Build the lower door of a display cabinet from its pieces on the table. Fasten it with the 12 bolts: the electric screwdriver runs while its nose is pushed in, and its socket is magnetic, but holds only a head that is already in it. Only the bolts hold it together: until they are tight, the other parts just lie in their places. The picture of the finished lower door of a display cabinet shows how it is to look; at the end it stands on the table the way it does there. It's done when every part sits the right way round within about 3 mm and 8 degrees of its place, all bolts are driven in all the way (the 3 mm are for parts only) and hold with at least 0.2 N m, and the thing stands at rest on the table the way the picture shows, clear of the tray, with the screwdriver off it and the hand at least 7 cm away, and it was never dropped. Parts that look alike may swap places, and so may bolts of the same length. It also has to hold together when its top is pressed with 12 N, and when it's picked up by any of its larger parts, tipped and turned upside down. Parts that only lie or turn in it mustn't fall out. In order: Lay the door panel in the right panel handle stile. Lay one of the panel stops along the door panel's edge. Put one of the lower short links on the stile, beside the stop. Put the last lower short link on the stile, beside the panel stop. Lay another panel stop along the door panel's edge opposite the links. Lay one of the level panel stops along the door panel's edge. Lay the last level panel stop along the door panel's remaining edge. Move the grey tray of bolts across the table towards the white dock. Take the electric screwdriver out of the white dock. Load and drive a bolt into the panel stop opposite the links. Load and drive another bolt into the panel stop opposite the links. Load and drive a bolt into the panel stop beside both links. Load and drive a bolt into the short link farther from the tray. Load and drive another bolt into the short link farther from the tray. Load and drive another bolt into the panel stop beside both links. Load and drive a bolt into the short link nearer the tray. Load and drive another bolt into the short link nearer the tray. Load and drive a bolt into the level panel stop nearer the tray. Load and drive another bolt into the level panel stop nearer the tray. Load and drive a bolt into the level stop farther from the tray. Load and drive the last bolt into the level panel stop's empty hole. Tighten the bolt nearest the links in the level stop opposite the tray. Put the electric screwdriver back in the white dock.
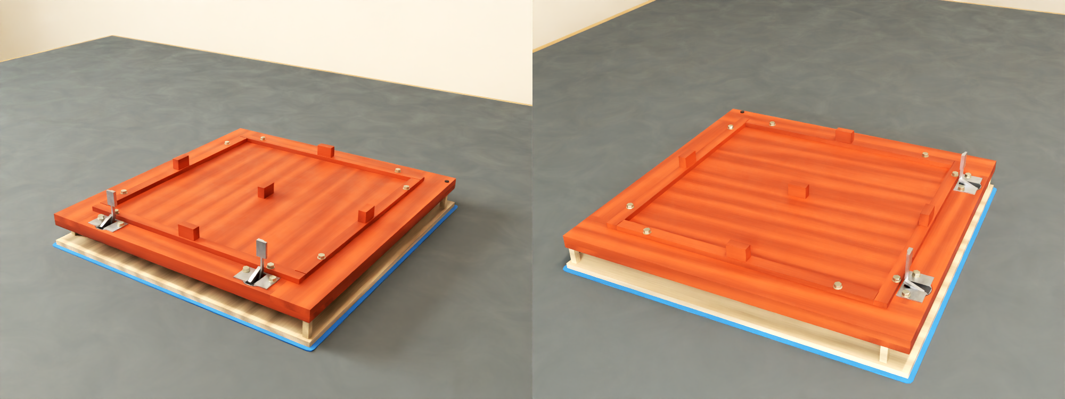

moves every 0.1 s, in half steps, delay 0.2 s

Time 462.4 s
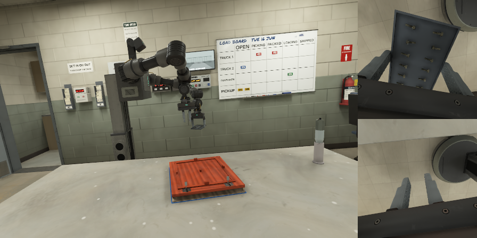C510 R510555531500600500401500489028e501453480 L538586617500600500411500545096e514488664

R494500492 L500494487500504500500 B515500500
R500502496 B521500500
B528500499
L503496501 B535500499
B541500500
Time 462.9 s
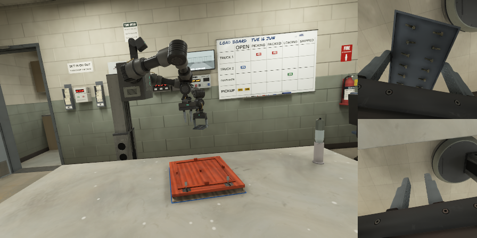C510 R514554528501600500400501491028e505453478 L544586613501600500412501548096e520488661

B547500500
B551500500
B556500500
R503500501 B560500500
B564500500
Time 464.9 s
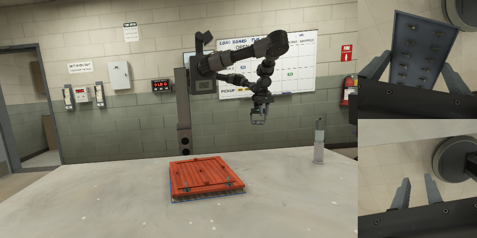C510 R645555527500600500400500490028e637453476 L674586612500600500412500548096e652488660

B528500500
B521500500
B514500500
B507500500
hold
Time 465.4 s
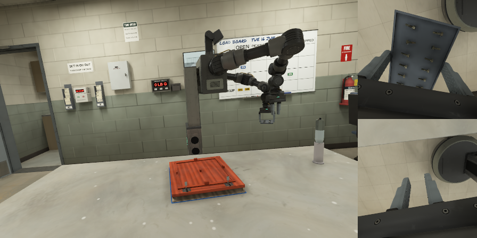C510 R659555527500600500400500491028e650453476 L689586612500600500412500548096e664488660

hold
hold
hold
hold
hold
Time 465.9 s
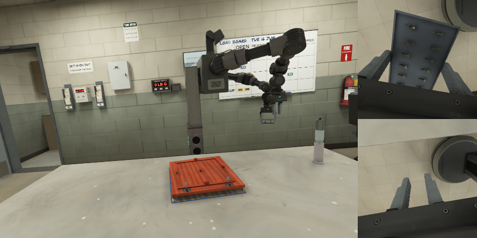C510 R660555527500600500400500490028e652453476 L690586612500600500412500548096e666488660

hold
hold
hold
hold
hold
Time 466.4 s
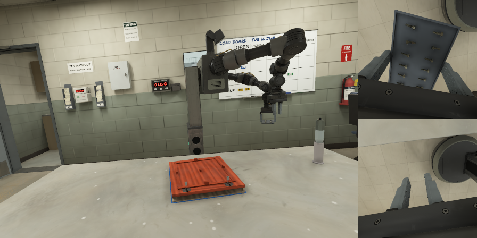C510 R661555527500600500400500491028e652453476 L691586612500600500412500548096e666488660

hold
hold
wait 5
R499498498500500500503
R500496491500504500500
R501494479500510500500
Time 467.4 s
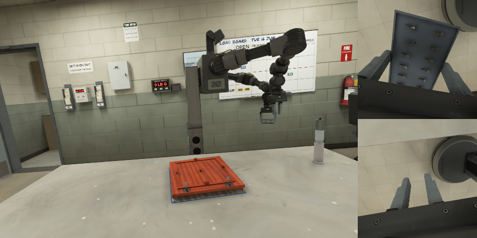C510 R661555527500600500400500491028e652453476 L691586612500600500412500548096e666488660

R504492461500518500500
R507490444500526500505
R509486425500534500500
R509482412500538500503
R511478406500542500500
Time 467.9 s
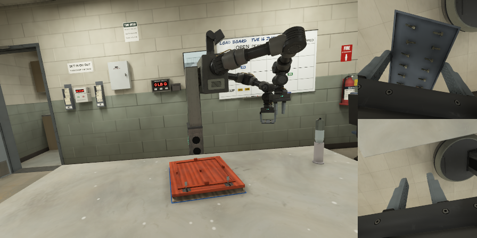C510 R662553518500600500400500506036e644452467 L691586612500600500412500548096e666488660

R512478404500544500500e438488443
R510478404500546500500
R508478405499544498505
R509478403497544499500
R511478402498544501503
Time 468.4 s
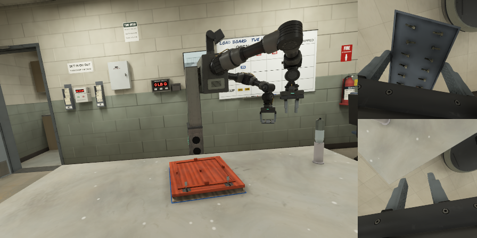C510 R665548496500600500408500539039e631450454 L691586612500600500412500548096e666488660

R512478404500544500500
R511478406500544500500
R512478408499544498500e471496485
R512480413498542501500
R511482424498534501500
